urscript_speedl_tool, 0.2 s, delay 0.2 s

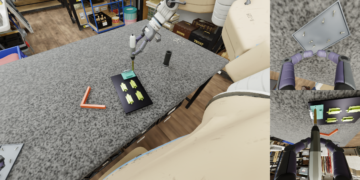R -8 353 541, -64 75 -17, 25 -1 -97, 20, tips 0 -17 145, 0 19 146. L -502 512 5, 0 100 2, 46 -2 89, 9, tips 0 13 130, 0 -12 130. Base. Head -37 52. Camera 541, 0 79 61, 100 0 0

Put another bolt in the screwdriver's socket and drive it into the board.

speedl(in_tool([0.000, 0.000, 0.000, 0.00, 0.00, 0.00]), a=5) # right
rq_move(245) # right
set_thumb([0.000, 0.000, 0.000]) # right
set_index([0.000, 0.000, 0.000]) # right
speedl(in_tool([0.001, -0.002, 0.010, -0.01, 0.02, 0.08]), a=5) # left
rq_move(237) # left
set_thumb([0.000, 0.000, 0.000]) # left
set_index([0.000, 0.000, 0.000]) # left
set_base([0.000, 0.000, 0.00])
set_head([0.00, 0.00])
